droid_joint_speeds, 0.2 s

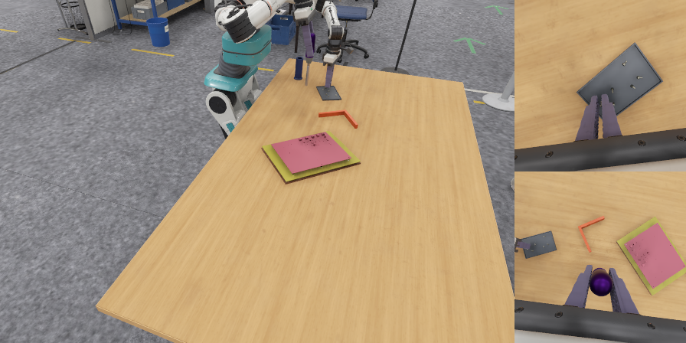R joints 105 61 -75 123 98 -103 63, 406 -249 309, 26 0 -97, 0 -100 0, 32. L joints 78 26 -96 94 78 -80 63, 449 86 28, 0 0 -100, -13 -99 0, 8. Torso joints 342. Base. Camera 647 -1538 783, -26 72 -64, 94 34 0

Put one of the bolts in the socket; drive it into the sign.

[0.00, 0.00, 0.00, 0.00, 0.00, 0.00, 0.00, 1.00, -0.07, -0.02, -0.01, -0.06, -0.05, 0.04, 0.18, 0.93, 0.000, 0.000, 0.000, 0.00]
